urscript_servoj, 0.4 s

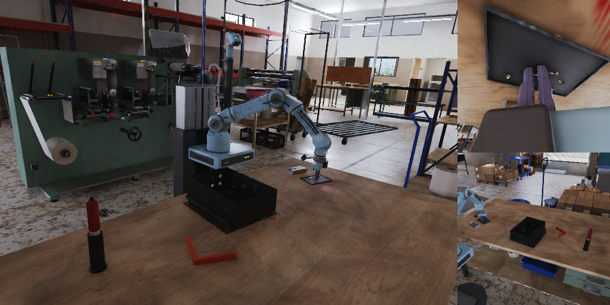R joints -15 58 3 78 -17 52 -10, 651 178 17, 0 0 -100, 27 -96 0, 6. Torso joints 481. Base. Camera 1346 -1223 559, -67 69 -28, 71 71 4
servoj([-0.2678, 1.0148, 0.0447, 1.3560, -0.2902, 0.9018, -0.1773])
rq_move(234)
set_torso([0.481])
set_base([0.000, 0.000, 0.0000])

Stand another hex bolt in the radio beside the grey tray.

servoj([-0.2621, 0.9876, 0.0554, 1.3721, -0.2959, 0.9095, -0.2022])
rq_move(242)
